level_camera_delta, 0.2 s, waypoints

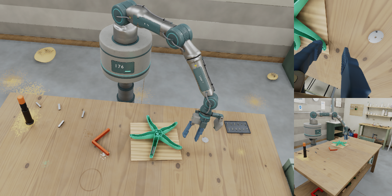R 342 1213 924, -21 93 -30, 98 18 -11, 56. Base. Camera 1283, 4 70 71, 100 -6 0

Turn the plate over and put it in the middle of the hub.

R513502503500517492500
